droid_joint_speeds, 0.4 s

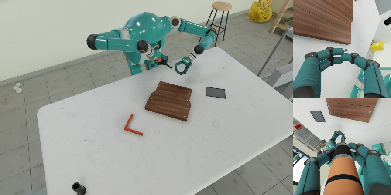R joints 138 84 -94 115 -40 54 -1, 446 -74 275, -2 67 -74, -65 -57 -50, 25, tips 0 -22 145, 12 22 146, -12 19 146. L joints 72 72 -44 122 -75 52 -73, 436 65 105, 1 -74 -67, -62 -53 58, 0, tips 0 6 128, 12 -4 129, -12 -4 130. Torso joints 375. Base. Camera 1275 -611 1065, -58 28 -77, 45 89 -1

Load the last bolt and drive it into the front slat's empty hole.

[-0.09, -0.20, -0.05, 0.09, -0.19, -0.28, 0.11, 0.92, 0.000, 0.000, 0.000, 0.000, 0.000, 0.000, 0.000, 0.000, 0.000, 0.00, 0.00, 0.00, 0.00, 0.00, 0.00, 0.00, 1.00, 0.000, 0.000, 0.000, 0.000, 0.000, 0.000, 0.000, 0.000, 0.000, 0.000, 0.000, 0.000, 0.000]
